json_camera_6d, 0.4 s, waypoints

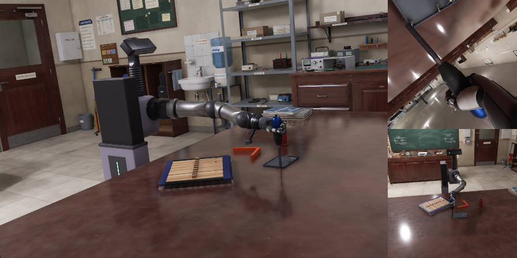R 329 10 1573, 13 26 -96, 99 -10 11, 0, tips 13 41 102, 18 48 103, 3 36 103, -10 45 101. Base. Camera 526, -11 -97 -20
{"arm": {"position": [0.329, 0.010, 1.573], "rotation": [0.065, 0.960, 0.271, 0.990, -0.097, 0.105], "gripper": 0.000, "thumb": [0.013, 0.041, 0.102], "index": [0.018, 0.048, 0.103], "middle": [0.003, 0.036, 0.103], "ring": [-0.010, 0.045, 0.101]}, "base": [0.000, 0.000, 0.000]}

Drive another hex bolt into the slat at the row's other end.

{"arm": {"position": [0.335, 0.007, 1.584], "rotation": [0.065, 0.959, 0.275, 0.990, -0.097, 0.106], "gripper": 0.000, "thumb": [0.012, 0.049, 0.098], "index": [0.017, 0.041, 0.100], "middle": [0.004, 0.034, 0.102], "ring": [-0.010, 0.044, 0.101]}, "base": [0.000, 0.000, 0.000]}
